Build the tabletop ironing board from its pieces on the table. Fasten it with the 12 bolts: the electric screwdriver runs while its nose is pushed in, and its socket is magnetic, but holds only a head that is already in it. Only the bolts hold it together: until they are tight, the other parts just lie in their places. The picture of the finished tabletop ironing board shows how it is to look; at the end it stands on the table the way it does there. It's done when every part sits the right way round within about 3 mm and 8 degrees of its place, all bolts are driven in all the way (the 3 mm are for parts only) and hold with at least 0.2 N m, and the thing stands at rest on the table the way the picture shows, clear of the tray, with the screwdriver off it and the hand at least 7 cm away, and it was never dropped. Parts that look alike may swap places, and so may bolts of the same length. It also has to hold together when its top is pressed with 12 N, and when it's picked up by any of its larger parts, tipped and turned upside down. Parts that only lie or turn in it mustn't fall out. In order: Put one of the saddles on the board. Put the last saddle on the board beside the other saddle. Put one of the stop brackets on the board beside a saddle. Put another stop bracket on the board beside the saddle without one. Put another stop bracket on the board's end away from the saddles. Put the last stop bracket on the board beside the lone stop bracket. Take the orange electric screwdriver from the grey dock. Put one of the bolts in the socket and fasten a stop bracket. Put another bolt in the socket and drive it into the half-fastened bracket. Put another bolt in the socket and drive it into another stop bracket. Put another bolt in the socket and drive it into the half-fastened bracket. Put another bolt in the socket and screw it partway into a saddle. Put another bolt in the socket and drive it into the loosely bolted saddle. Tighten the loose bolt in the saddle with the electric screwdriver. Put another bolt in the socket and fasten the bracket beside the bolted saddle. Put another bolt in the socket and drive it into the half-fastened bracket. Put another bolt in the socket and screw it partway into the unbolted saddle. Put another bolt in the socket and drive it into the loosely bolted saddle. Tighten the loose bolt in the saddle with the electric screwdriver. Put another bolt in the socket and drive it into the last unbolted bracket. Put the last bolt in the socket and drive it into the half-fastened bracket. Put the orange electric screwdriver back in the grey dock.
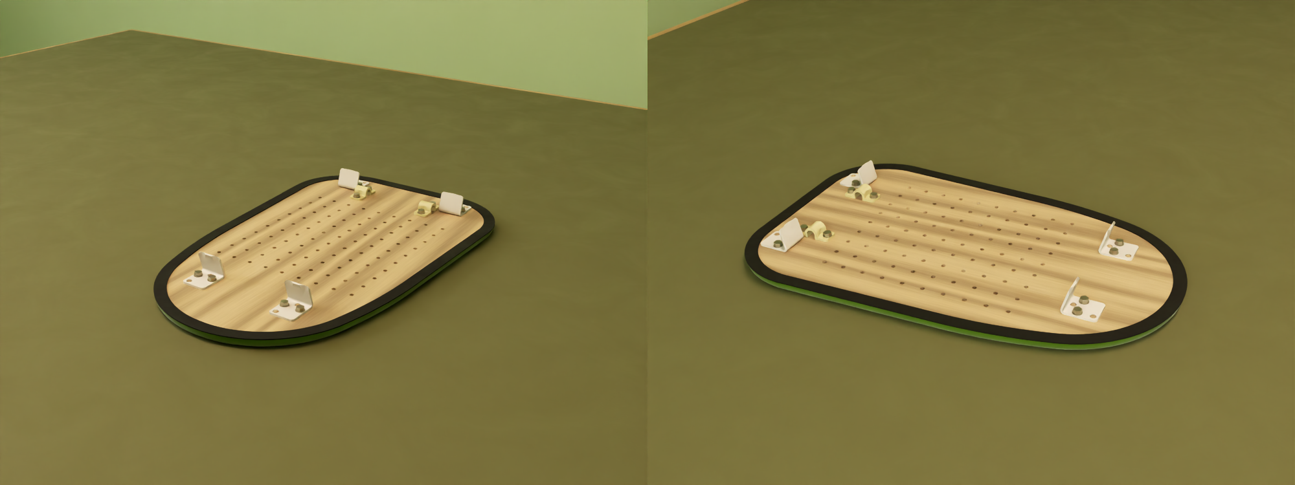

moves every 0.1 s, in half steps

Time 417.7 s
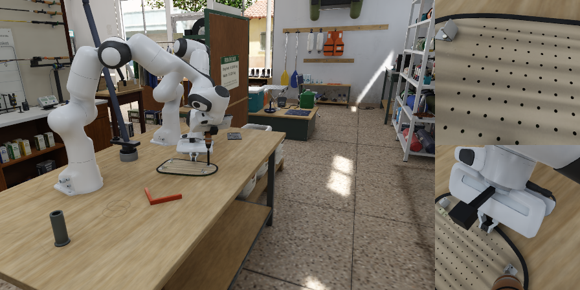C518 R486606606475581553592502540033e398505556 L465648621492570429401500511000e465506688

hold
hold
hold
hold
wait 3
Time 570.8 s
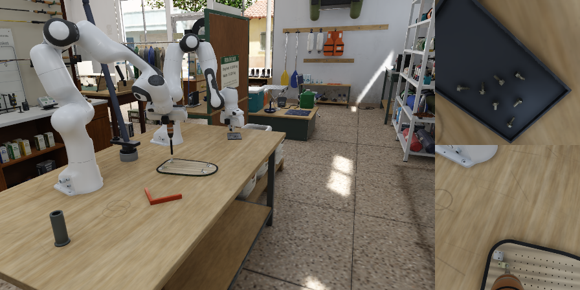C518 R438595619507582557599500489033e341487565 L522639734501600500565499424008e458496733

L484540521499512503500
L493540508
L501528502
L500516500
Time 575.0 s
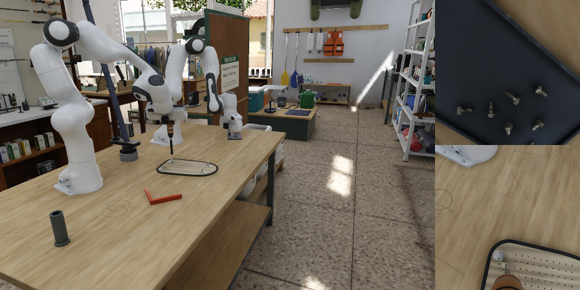C518 R438595619507582557599500489033e341487565 L521647736500600500562500422008e465500737

L499508498500520500500
L498512501500522500500
L501510502500514500500
L500508500
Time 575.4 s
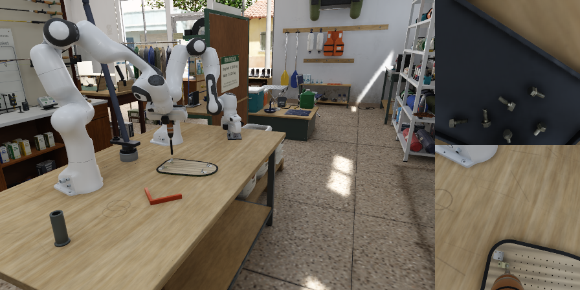C518 R438595619507582557599500489033e341487565 L521649736500600500552500415008e466502738

L501506497
L500506500
L500504500
L500504500
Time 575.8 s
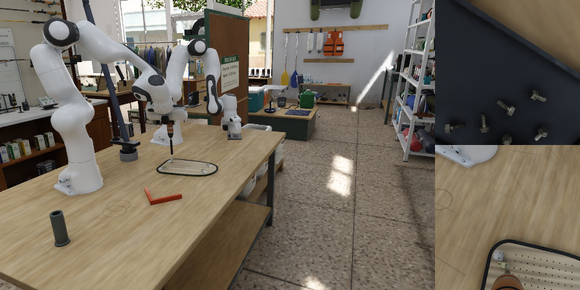C518 R438595619507582557599500489033e341487565 L521650736500600500552500415008e468503738

hold
hold
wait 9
L500500500500500500497
hold
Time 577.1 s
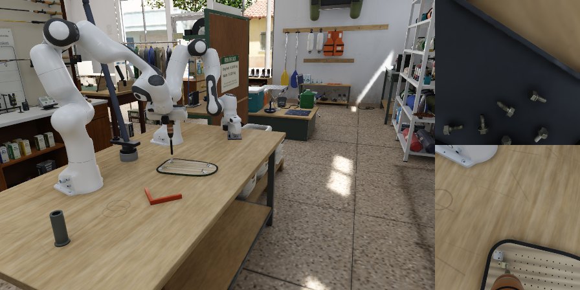C518 R438595619507582557599500489033e341487565 L521650736500600500552500415005e468503738

hold
hold
L500502500
hold
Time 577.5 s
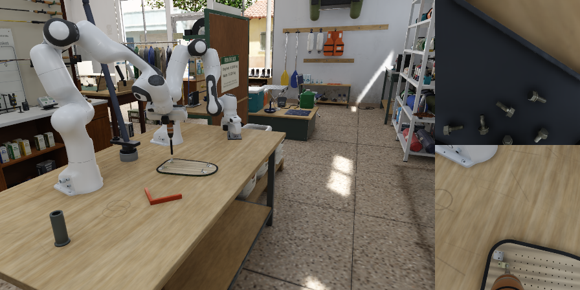C518 R438595619507582557599500489033e341487565 L521651736500600500552500415002e468503738

L500502500500500500496
L500504500
hold
L500506500500500500509
hold
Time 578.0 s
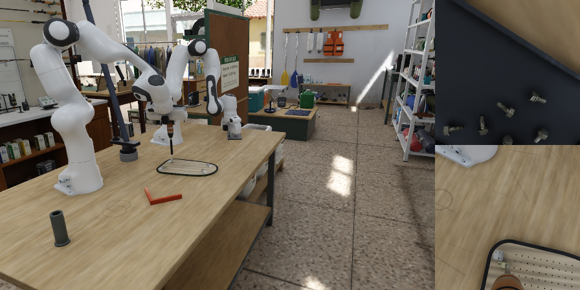C518 R438595619507582557599500489033e341487565 L521651736500600500552500415001e468503738

L500508500
hold
L499506498500500500509
hold
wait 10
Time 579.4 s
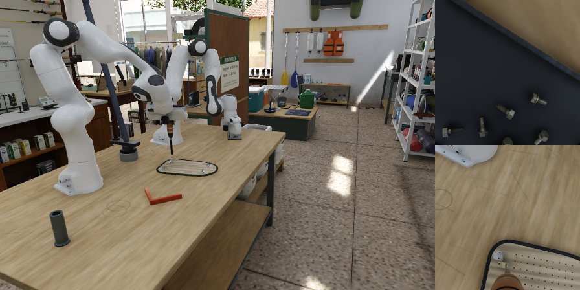C518 R438595619507582557599500489033e341487565 L521651736500600500552500415002e469503738

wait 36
R500490500 L499496498
R500474500 L499476498
R511454496500498500500 L504452491500498500500
R533442490500494500500 L516436472501492497500
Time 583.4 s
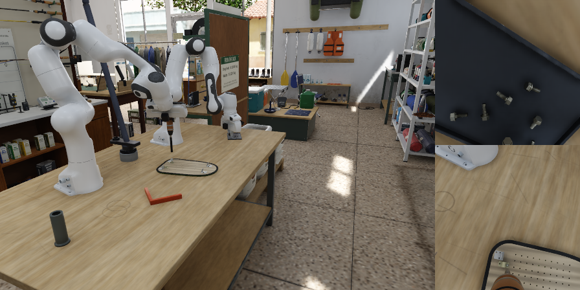C518 R438590619507582557599500489033e338488565 L521646735501600500553500415002e464500737

R554438482501492502500 L527438447502486496500
R570440478501490502500 L535452424506480494500
R578444478502490499500 L540466410508476493500
R580448479502488499500 L539472404508472491500
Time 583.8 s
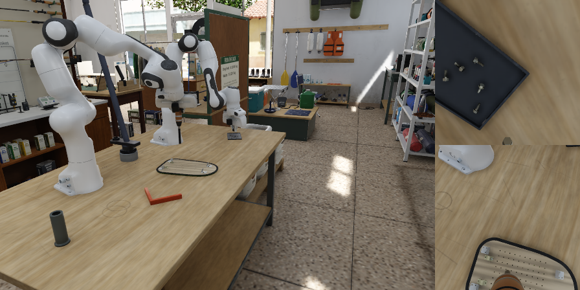C518 R452577615501582557600501497033e345487564 L528635721504600504565500424002e458495727

R578452478502488499500 L536472403509468488500
R576456479502490499500 L531474401510464490500
R570460481502492499500 L524474401512458489500
R560466484500492500500 L514474400516454488500
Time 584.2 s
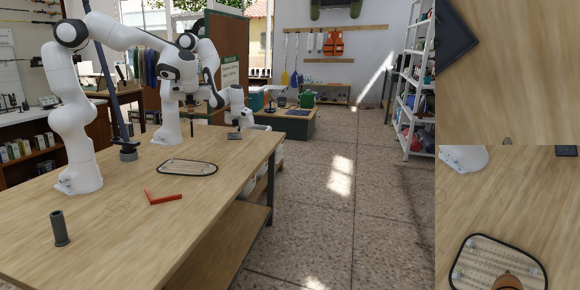C518 R468568611497582557600500505033e358488562 L534630700510599514584500445002e458495718

R548472486500492500500 L505472400519450489500
R533480490 L497474403521448492500
R522488494502498499500 L490478407522446494500
L482482413523444496500
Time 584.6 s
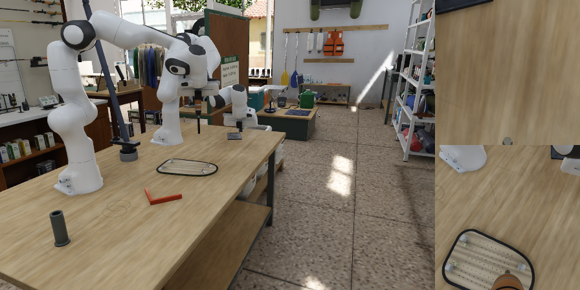C518 R476564608494582557600501509033e365489560 L534624679506594532598500482002e458496708

L476484419525444499500e530522464
L474486423526444501500
L471488426524444505500
L468488433523444508500
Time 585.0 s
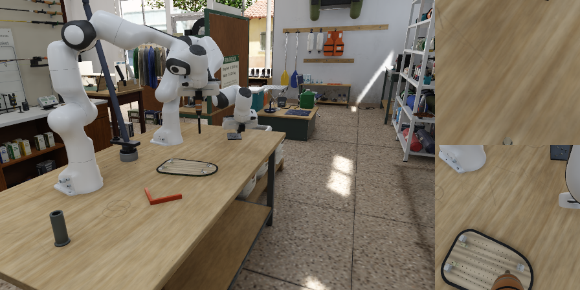C518 R476564608494582557600500509033e365489560 L529621662489587548597499524002e465501700

L466488437522442510500
L465488439521442513500
L463490443521442516500
L461492449519444517500
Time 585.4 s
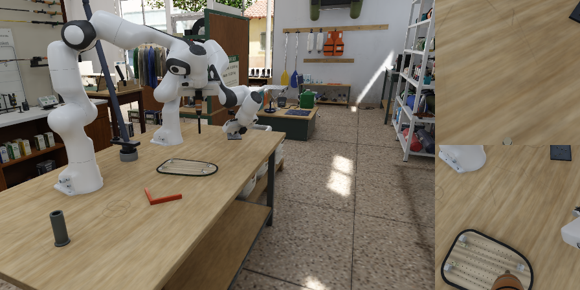C518 R476564608495582557600500509033e365489560 L521618649461577550578499563002e472509692

L460492451516444521500
L461492456515442522500
L460492459511440524500
L458494460509440523500
